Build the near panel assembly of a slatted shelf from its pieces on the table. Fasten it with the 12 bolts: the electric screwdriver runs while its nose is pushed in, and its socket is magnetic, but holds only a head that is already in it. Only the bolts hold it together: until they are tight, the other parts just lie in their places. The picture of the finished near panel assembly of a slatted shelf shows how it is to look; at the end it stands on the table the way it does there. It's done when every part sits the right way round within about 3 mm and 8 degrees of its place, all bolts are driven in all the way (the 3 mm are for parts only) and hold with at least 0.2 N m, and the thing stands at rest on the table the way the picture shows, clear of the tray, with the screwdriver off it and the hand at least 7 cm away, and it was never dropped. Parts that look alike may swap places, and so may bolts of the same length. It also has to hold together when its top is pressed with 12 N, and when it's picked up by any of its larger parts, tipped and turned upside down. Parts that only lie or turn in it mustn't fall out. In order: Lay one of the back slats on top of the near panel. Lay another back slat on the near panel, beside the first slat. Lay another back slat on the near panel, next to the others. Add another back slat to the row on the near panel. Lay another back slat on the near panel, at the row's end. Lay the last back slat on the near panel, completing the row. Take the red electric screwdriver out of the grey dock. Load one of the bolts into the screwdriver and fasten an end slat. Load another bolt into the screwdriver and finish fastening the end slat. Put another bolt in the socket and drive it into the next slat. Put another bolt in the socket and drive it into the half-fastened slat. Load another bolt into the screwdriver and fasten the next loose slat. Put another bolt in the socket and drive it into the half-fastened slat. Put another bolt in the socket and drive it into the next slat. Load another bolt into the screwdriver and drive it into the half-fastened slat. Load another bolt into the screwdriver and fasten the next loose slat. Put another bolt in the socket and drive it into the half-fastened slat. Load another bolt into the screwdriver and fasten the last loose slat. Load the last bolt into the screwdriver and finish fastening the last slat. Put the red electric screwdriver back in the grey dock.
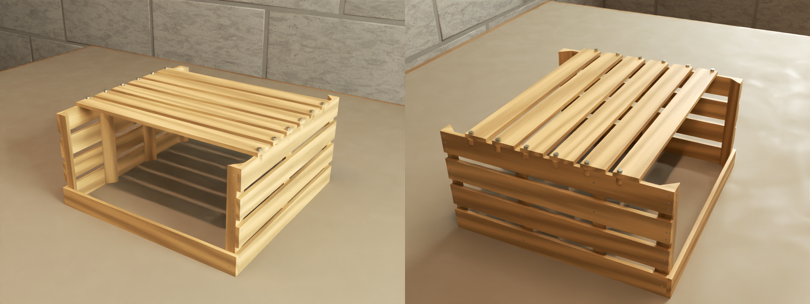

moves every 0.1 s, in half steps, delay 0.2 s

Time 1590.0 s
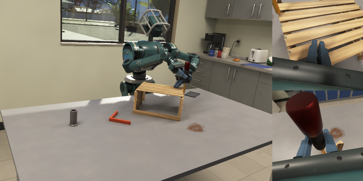C517 R590588620565548441432501427029e494590686 L579615656444557440426500568005e628578762

R498508499
R497510501
hold
R498512499
hold
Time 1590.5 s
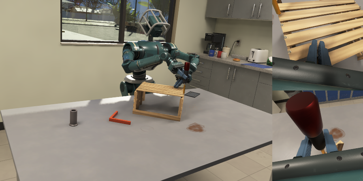C517 R590588621565547441432501427029e494591686 L579615656444557439426500568005e628578762

hold
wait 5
R499510497
hold
R501512498
hold
